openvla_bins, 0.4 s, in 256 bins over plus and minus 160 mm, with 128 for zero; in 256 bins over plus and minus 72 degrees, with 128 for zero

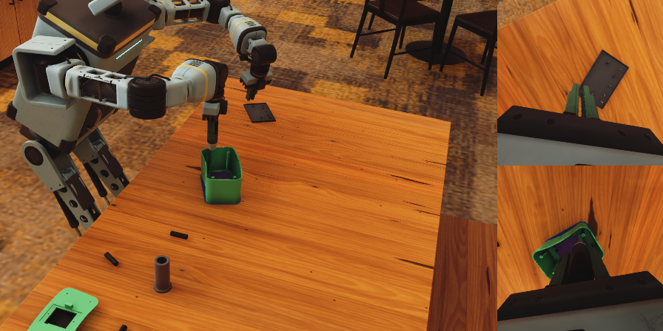R -116 -104 1943, -5 83 55, 10 -55 83, 34. L 6 -263 2333, -23 63 74, 84 -25 48, 7. Base. Camera 1923, 6 -83 -55

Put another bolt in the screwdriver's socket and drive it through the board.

128 128 128 128 128 128 0 135 112 175 101 173 149 17 128 128 128
